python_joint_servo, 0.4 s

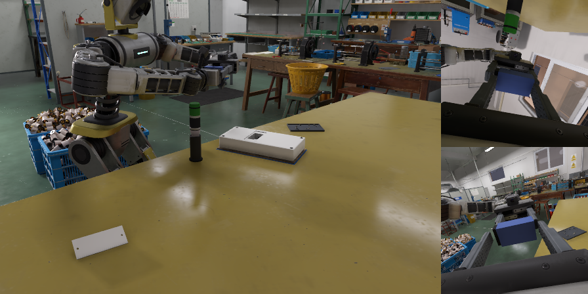R joints 89 57 -100 118 11 31 -109, 382 -16 291, 0 100 0, 100 0 1, 82. L joints 60 55 -64 118 -30 33 107, 386 18 291, 1 -100 -3, 100 1 1, 61. Torso joints 353. Base. Camera 768 -1191 490, -27 89 -36, 96 29 0
right.servo_j([1.559, 1.003, -1.752, 2.055, 0.187, 0.532, -1.899])
right.gripper.move(0.082)
left.servo_j([1.050, 0.964, -1.120, 2.053, -0.530, 0.579, 1.874])
left.gripper.move(0.061)
torso.move(0.353)
base.move(0.000, 0.000, 0.000)

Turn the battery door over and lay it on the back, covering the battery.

right.servo_j([1.566, 1.061, -1.762, 2.053, 0.164, 0.591, -1.881])
left.servo_j([1.050, 0.964, -1.120, 2.054, -0.530, 0.578, 1.875])
left.gripper.move(0.051)
